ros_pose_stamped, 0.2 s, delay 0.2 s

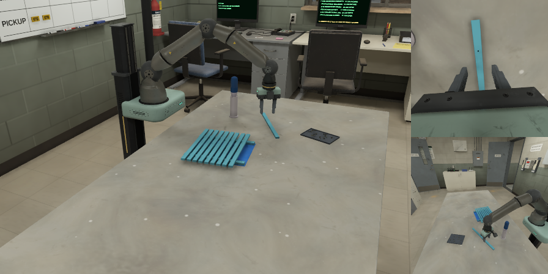R 657 103 53, 0 0 -100, 86 51 0, 50. Base. Camera 1150 -1594 725, -41 81 -42, 90 44 -2
pose: {position: {x: 0.6566, y: 0.1030, z: 0.0530}, orientation: {x: -0.497, y: -0.868, z: -0.001, w: 0.001}}
gripper: {position: 0.0498}
base: {forward: 0.0000, left: 0.0000, turn_left: 0.000}

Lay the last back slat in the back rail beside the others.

pose: {position: {x: 0.6543, y: 0.1061, z: 0.0191}, orientation: {x: -0.497, y: -0.868, z: -0.002, w: 0.001}}
base: {forward: 0.0000, left: 0.0001, turn_left: 0.000}
